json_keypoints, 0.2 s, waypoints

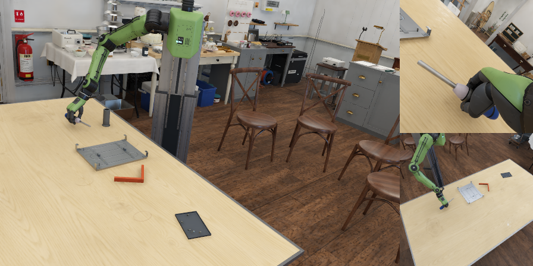R 206 -548 802, -5 -2 -100, 78 -63 -3, 5, tips 15 37 122, 23 58 124, 6 56 124, -10 43 56. Base. Camera 2087 -38 1657, -91 10 -40, 4 99 15
{"arm": {"points": [212.4, -545.2, 921.4, 196.3, -539.6, 801.9, 215.9, -555.5, 801.2], "thumb": [14.7, 37.1, 122.4], "index": [22.7, 58.1, 123.5], "middle": [5.9, 56.5, 123.6], "ring": [-10.1, 43.1, 55.7]}, "base": [0.0, 0.0, 0.000]}

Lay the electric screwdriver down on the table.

{"arm": {"points": [214.2, -543.1, 901.2, 198.5, -541.0, 781.8, 213.7, -554.1, 781.3], "thumb": [17.3, 58.1, 113.1], "index": [21.7, 47.1, 119.6], "middle": [5.2, 49.4, 120.4], "ring": [-10.1, 42.7, 55.6]}}
